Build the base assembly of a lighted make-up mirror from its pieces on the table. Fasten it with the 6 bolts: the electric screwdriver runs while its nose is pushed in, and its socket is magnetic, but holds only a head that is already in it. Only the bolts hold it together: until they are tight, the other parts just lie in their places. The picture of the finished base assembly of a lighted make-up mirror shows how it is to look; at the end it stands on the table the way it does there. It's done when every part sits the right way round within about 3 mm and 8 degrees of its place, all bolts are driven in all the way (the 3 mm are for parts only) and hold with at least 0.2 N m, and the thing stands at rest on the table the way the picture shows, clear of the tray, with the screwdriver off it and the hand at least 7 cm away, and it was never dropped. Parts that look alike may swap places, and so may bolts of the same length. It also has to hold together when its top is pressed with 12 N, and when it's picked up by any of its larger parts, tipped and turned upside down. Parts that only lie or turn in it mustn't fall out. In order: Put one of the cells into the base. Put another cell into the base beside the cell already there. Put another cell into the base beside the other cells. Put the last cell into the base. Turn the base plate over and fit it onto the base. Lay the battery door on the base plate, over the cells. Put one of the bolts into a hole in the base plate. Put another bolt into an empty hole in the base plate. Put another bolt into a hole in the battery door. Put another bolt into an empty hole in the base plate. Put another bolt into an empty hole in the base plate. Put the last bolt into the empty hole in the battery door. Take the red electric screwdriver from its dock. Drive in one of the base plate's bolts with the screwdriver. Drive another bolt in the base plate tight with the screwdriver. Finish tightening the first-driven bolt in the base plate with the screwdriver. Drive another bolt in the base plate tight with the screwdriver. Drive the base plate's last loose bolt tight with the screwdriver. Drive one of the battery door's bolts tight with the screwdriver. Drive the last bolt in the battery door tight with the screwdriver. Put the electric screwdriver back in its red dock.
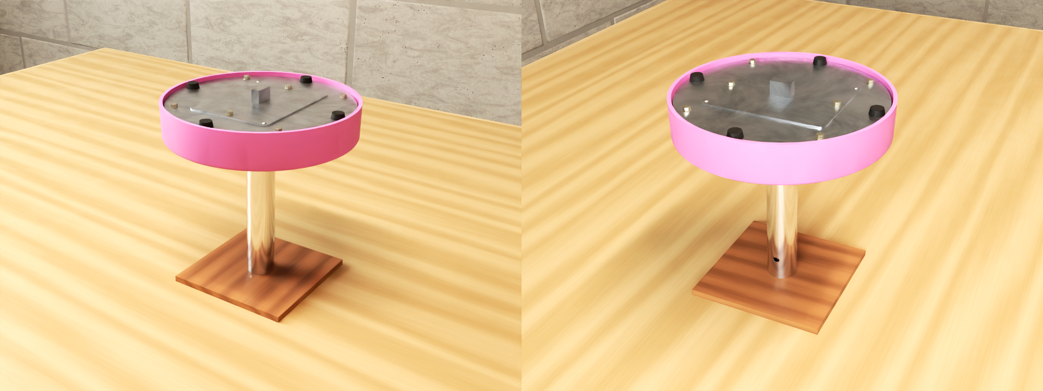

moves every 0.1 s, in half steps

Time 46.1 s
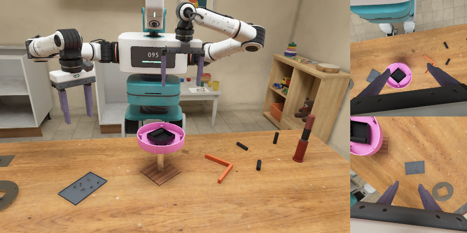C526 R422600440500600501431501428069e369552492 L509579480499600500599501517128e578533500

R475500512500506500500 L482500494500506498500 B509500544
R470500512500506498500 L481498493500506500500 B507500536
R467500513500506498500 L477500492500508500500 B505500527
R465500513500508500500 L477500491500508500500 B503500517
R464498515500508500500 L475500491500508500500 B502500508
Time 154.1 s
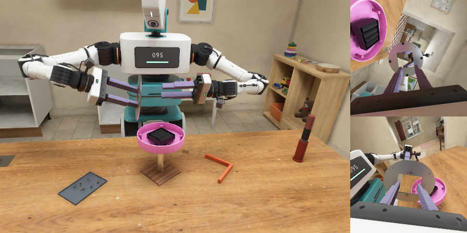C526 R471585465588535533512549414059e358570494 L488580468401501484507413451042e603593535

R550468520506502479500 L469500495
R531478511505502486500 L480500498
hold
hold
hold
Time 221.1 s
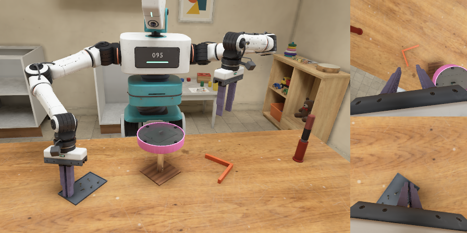C526 R412663414499598481400501508006e368575484 L551600466500600500430500429052e600542522

R502494502
R502476502
R510454505499492494500
R525440516501480486500
R538442525502470478500
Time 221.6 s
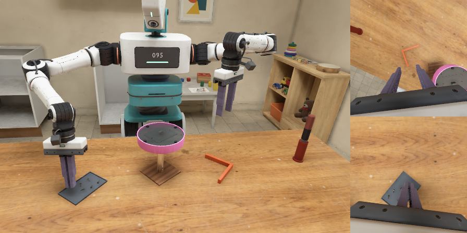C526 R416652417508598482400508497006e365573486 L551600466500600500430500429052e600542522

R549452528502462472500
R553460529499460470500
R555462531495460468500
R555462529491460467500
R553464529489462467500
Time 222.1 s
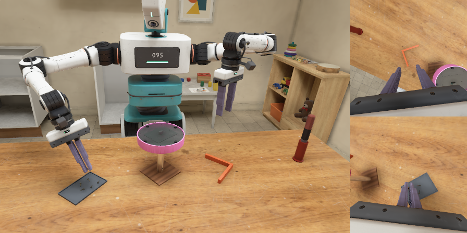C526 R430641425542590487415534460006e358572493 L551600466500600500430500429052e600542522

R551462530487462467500
R551462532485464467500
R551462532483466467500
R553462531481466466500
R553460531477468466500
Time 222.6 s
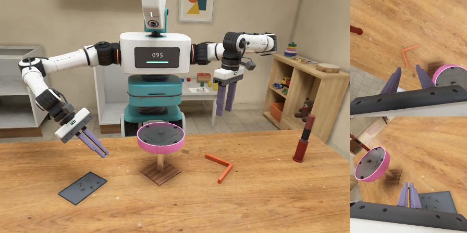C526 R444630434571570492446547430006e354574499 L551600466500600500430500429052e600542522

R551458530475470466500
R549458530475472464500
R549460530473474464500
R549458530471478464500
R549456530469480465500e499516510
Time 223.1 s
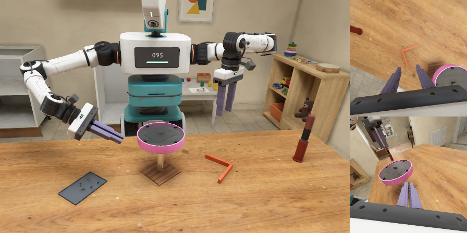C526 R458618442591542497479537410006e352578504 L551600466500600500430500429052e600542522

R547456530467482463500
R547458530467484463500
R547460530467488463500
R545460530465490463500
R538472527469492469500
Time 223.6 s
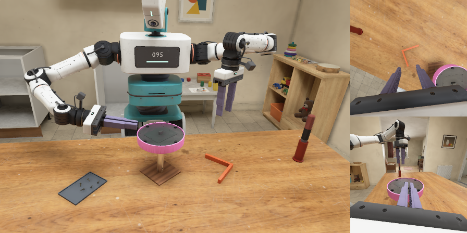C526 R470607450600508500500510401006e354587506 L551600466500600500430500429052e600541522

R528496520476496476500
R517516513484498483500
R507526507
R502522502e502508498
R500512500
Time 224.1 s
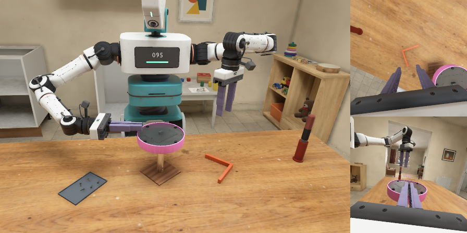C526 R473611453600498501501501400006e357595506 L551600466500600500430500429052e600542522

hold
hold
hold
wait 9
R498502500
R494504501
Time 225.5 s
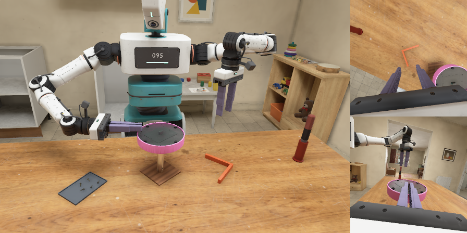C526 R473612453600498501501501400006e357595506 L551600466500600500430500429052e600542522

R496506500
R498506500
R500506500
hold
R500502500
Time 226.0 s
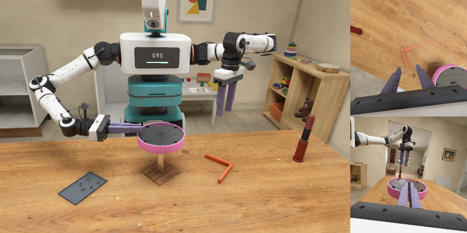C526 R472613453600498502502501400006e357596507 L551600466500600500430500429052e600542522

R500504500
hold
R500502500
R500504500
R500506500
R500510500
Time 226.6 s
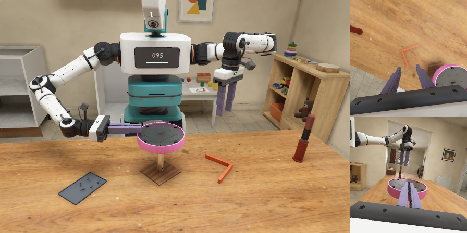C526 R472613453600498502502501400006e357596507 L551600466500600500430500429052e600542522

hold
R500500500500500500500
R500500500500500502500
hold
hold
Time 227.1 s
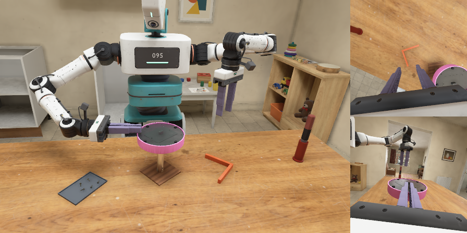C526 R472613453600498502502501400006e357596507 L551600466500600500430500429052e600542522

hold
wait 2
R500502498
R498504498
R500504498
R502504498
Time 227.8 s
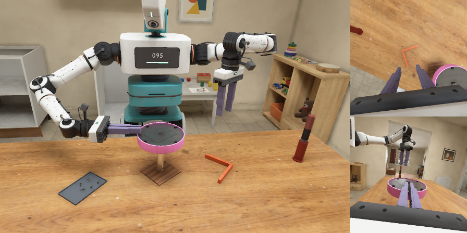C526 R472614452600498502502501400006e357596507 L551600466500600500430500429052e600542522

hold
R504502500
R504504502
hold
R502504504
R502504504
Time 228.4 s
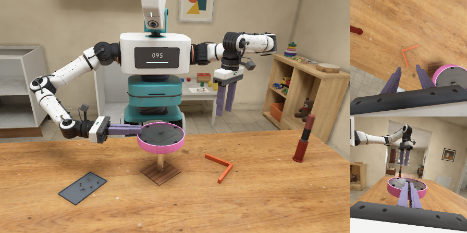C526 R472615452600498501501501400006e357597507 L551600466500600500430500429052e600542522

R502504504500500500500
R500506504
hold
R498506502
hold
R498504500
hold
R498506500
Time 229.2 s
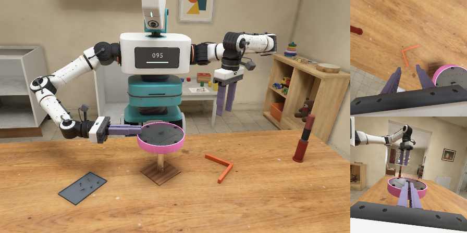C526 R472615452600497501501500400006e357597507 L551600466500600500430500429052e600542522

R500506500
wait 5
R500506500500500502514
R500506500500500502509
hold
hold
R500506500
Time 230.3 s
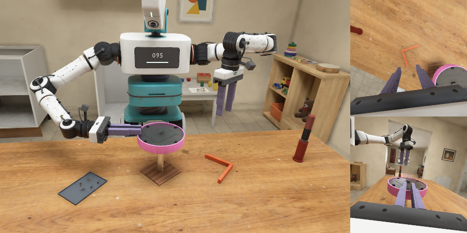C526 R472615452600498501501500400016e357597507 L551600466500600500430500429052e600542522

hold
hold
hold
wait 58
R498502500
R490490499500500504500
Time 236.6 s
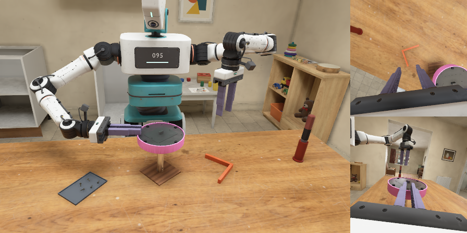C526 R472615452600498501501500400015e357597507 L551600466500600500430500429052e600542522

R480478496499500508507
R465492487492498523500
R456518476485498539500
R453536468484498548500
R453546468484496550500
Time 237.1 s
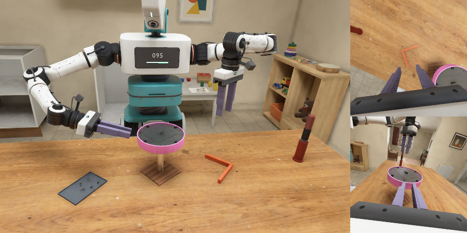C526 R461618447596529502504491401022e353586506 L551600466500600500430500429052e600542522

R453552468484494550500
R453552468484492550500
R453550470484490552500
R453548468486490551500
R451548468486490551500
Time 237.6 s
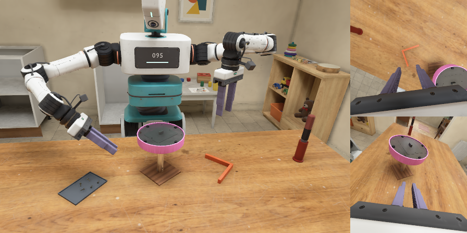C526 R448632438572569502520482404022e356580499 L551600466500600500430500429052e600542522

R449548470486488551500
R447546471488486549500
R447546469490486549500
R449546468492484551500e538488454
R449544468494484551500
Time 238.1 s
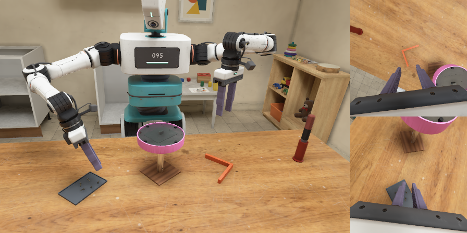C526 R433644430532595502541488409022e363578488 L551600466500600500430500429052e600542522

R447542471494484551500
R449544472496484547500
R464546477497488536500
R479548486498492524500
R490544495499496512500
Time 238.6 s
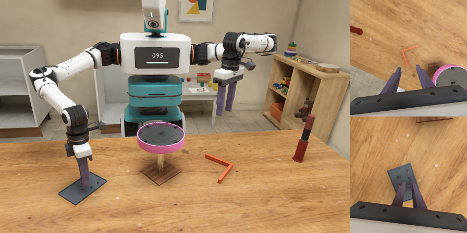C526 R423656423500600501552501415022e374578479 L551600466500600500430500429052e600542522

R496536498
R500522500
hold
hold
hold
hold
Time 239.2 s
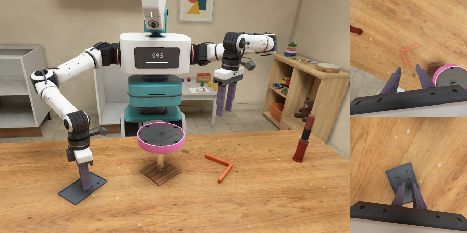C526 R423660423499600501552501415022e375580479 L551600466500600500430500429052e600542522

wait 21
R500502500500500500493
R500506498502498500500
R500510498502494500500
R500512500
R498512500500498500500
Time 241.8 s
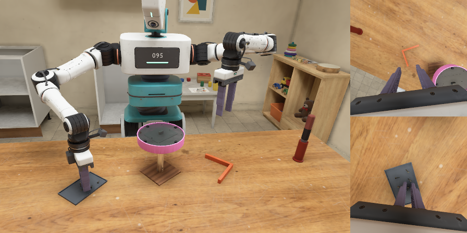C526 R423662423499600502555502416015e376581479 L551600466500600500430500429052e600542522

R498510500500498500500
R500506500
hold
hold
hold
R500504500500500500485
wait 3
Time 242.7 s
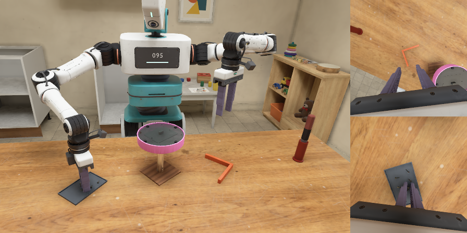C526 R423663423499600501555502417007e376581479 L551600466500600500430500429052e600542522

hold
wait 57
R500496502
R500478502
R508454499500502496500
R524436500501504490500
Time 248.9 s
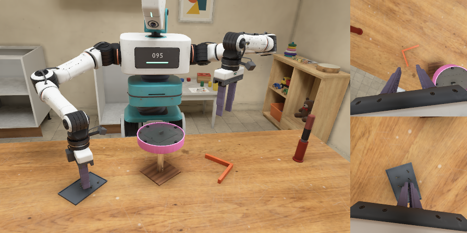C526 R424658423500600501555501416006e375579479 L551600466500600500430500429052e600542522

R544428500501508484500
R564426498502512476500
R578426497503514470500
R582428499503514470500
R582430497503514468500
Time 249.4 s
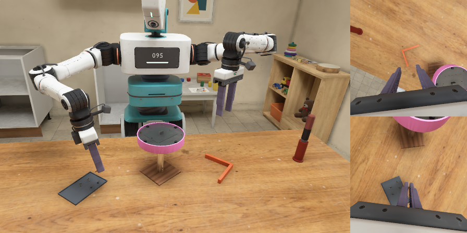C526 R441638423523597502545491411006e376575478 L551600466500600500430500429052e600542522

R584428497505514467500
R584428501505514467500
R587430504507514467500
R589434510507514465500e508498495
R592440516509514463500
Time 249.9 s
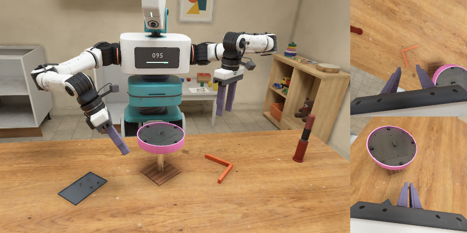C526 R465619424551586502528485405006e379574475 L551600466500600500430500429052e600542522

R592446524511514463500
R594456536511514463500
R592464546511512463500
R587474557511512465500
R584484563513510467500
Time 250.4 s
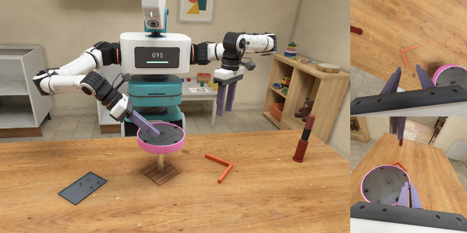C526 R490608435577564501511489401006e379581477 L551600466500600500430500429052e600542522

R582490567513508467500
R578496565513508467500
R568500560511506471500
R553506550508504477500
R533518531505502486500e505524508
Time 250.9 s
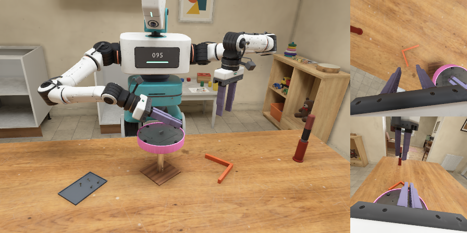C526 R510607451591541501502498400006e381592480 L551600466500600500430500429052e600542522

R517528515503500494500
R507532505502500498500
R502526502
R500514500
hold
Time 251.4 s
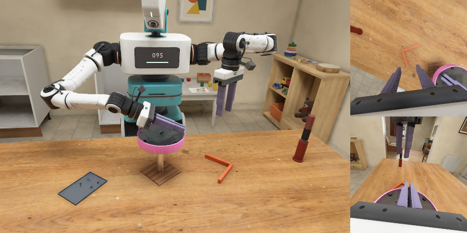C526 R513613453593537502502499400006e381596481 L551600466500600500430500429052e600542522

hold
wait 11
R500502498
hold
R502504500
R502504500
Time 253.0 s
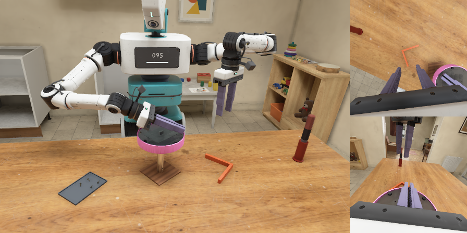C526 R513614453593538502502499400006e382596481 L551600466500600500430500429052e600542522

R500504500
R500504500
R500504500
R500504500
R500504500
